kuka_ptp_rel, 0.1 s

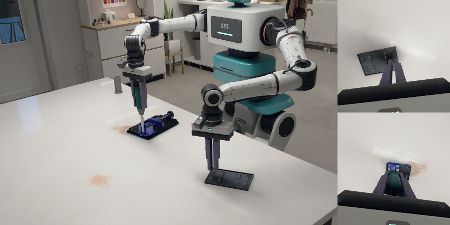R joints 91 12 -92 65 -87 89 38, 551 -58 151, -1 0 -100, 26 -97 -1, 35. L joints 66 54 -74 82 -103 85 59, 506 368 40, 0 0 -100, 54 -84 0, 9. Torso joints 342. Base. Camera 1173 1240 703, -46 -80 -38, -85 52 -6

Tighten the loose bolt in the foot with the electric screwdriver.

R: PTP_REL {A1 -0.18, A2 0.09, A3 -0.07, A4 0.22, A5 -0.13, A6 -0.18, A7 0.14}
R: GRIP(25.2)
L: GRIP(9.6)
